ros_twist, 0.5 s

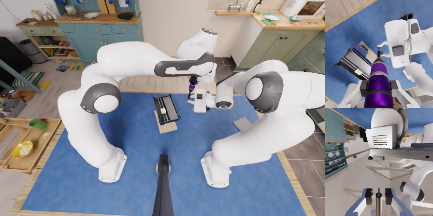R 446 -180 225, 17 98 -8, -99 17 0, 22. L 449 -170 399, 0 1 -100, -42 -91 -1, 37. Camera -89 3 901, 55 2 -83, 4 -100 0

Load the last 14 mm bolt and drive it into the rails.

right_twist: {linear: {x: -0.008, y: -0.044, z: -0.001}, angular: {x: -0.03, y: -0.02, z: 0.02}}
right_gripper: {position: 0.022}
left_twist: {linear: {x: -0.019, y: 0.016, z: 0.044}, angular: {x: 0.00, y: 0.00, z: 0.00}}
left_gripper: {position: 0.000}
